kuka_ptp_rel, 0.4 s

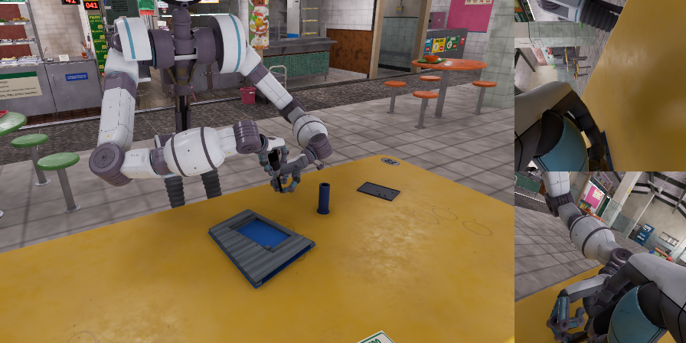R joints 62 20 -62 102 92 -68 -48, 480 191 933, -19 27 -95, -35 88 32, 23, tips 20 31 152, 34 72 154, 9 77 154. L joints 3 45 -5 111 105 -70 -151, 459 229 807, 59 -59 -55, 71 71 0, 0, tips 24 -50 133, 28 -64 134, 9 -55 81. Torso joints 519. Base. Camera 1529 -368 1458, -83 38 -42, 43 90 -3

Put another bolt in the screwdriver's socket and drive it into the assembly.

R: PTP_REL {A1 -0.59, A2 2.10, A3 -0.89, A4 4.67, A5 -9.58, A6 6.01, A7 19.65}
R: GRIP(8.7)
L: PTP_REL {A1 0.03, A2 0.04, A3 0.07, A4 0.06, A5 0.05, A6 -0.01, A7 0.02}
L: SET_thumb({thumb_x 0.0, thumb_y -1.0, thumb_z 0.0})
